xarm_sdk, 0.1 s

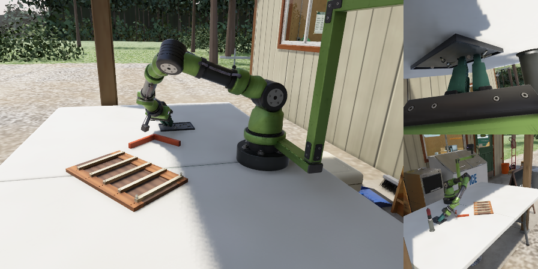R 262 -402 21, -45 -63 -64, 81 -59 0, 12. Camera 393 787 382, -22 -92 -33, -97 22 2
arm.set_servo_cartesian([262.2, -401.8, 21.4, 179.7, 50.6, 53.9])
arm.set_gripper_position(111)

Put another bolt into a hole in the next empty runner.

arm.set_servo_cartesian([262.0, -401.8, 21.5, 179.8, 50.3, 54.0])
arm.set_gripper_position(2)
